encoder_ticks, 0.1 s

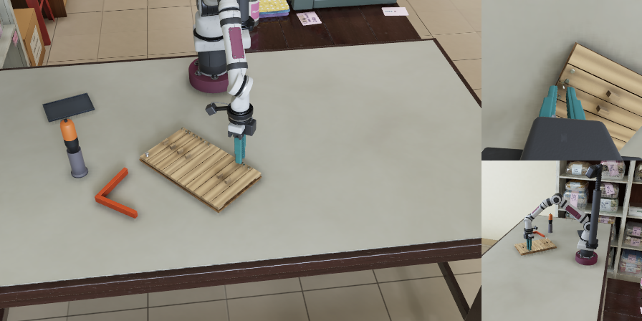R joints -5 48 88 -14 51 -70, 458 37 45, 0 0 -100, 88 -48 0, 13. Camera 1654 -99 1130, -73 8 -67, 12 99 -1
1995,2595,3047,1892,2633,1251,13

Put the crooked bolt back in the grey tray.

1995,2602,3048,1895,2622,1254,13
